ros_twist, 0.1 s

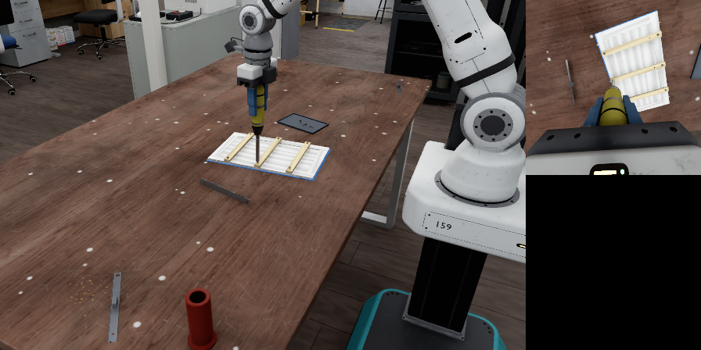R 26 -537 178, 0 -1 -100, -99 12 0, 34. Base. Camera 968 -45 603, -77 -39 -51, -45 89 0

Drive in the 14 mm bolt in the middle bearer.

twist: {linear: {x: 0.010, y: 0.001, z: -0.021}, angular: {x: 0.00, y: 0.00, z: 0.00}}
gripper: {position: 0.001}
cmd_vel: {linear: {x: 0.000, y: 0.000}, angular: {z: 0.00}}
